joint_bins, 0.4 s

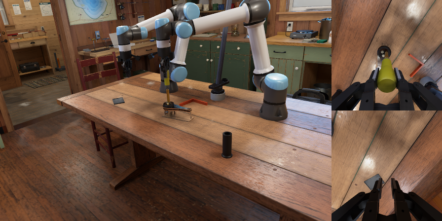R joints -18 -17 122 105 90 -139, 440 -399 231, 0 0 -100, 85 52 0, 21. L joints 42 14 86 99 90 -18, 408 -71 268, -1 0 -100, -86 -50 1, 34. Camera 1416 995 641, -63 -68 -38, -71 70 -8

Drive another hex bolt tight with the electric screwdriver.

128 128 128 128 128 128 62 128 128 129 129 128 128 61
